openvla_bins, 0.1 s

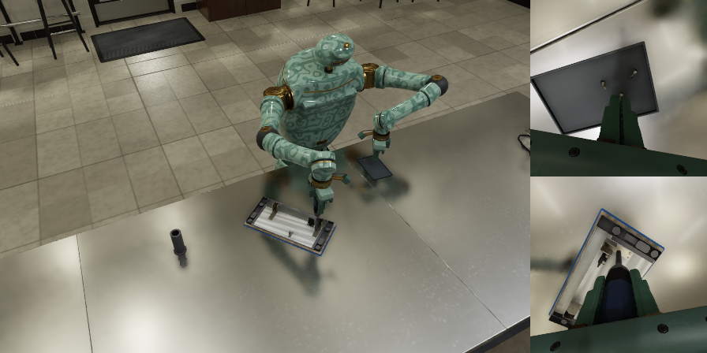R 190 109 1399, 2 73 68, 28 65 -70, 30. L 495 -81 1770, 0 73 68, 19 -67 72, 2. Base. Camera 1192, -2 -73 -68

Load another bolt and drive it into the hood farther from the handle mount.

127 122 123 128 128 128 0 124 131 119 126 114 128 0 128 128 128
